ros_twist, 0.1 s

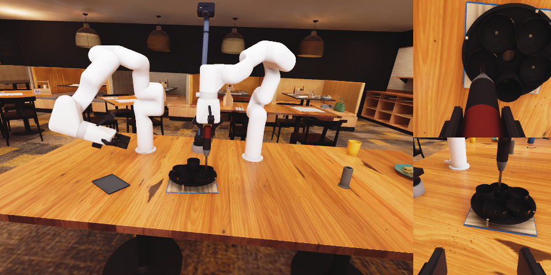R 408 -291 177, -29 90 -34, 95 31 0, 68. L 363 70 233, -5 1 -100, 20 -98 -2, 37. Camera 1243 126 488, -95 -6 -30, -8 100 4

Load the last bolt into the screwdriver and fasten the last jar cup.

right_twist: {linear: {x: 0.000, y: 0.000, z: 0.000}, angular: {x: 0.00, y: 0.00, z: 0.00}}
right_gripper: {position: 0.068}
left_twist: {linear: {x: 0.005, y: -0.009, z: -0.006}, angular: {x: 0.00, y: 0.00, z: 0.00}}
left_gripper: {position: 0.000}
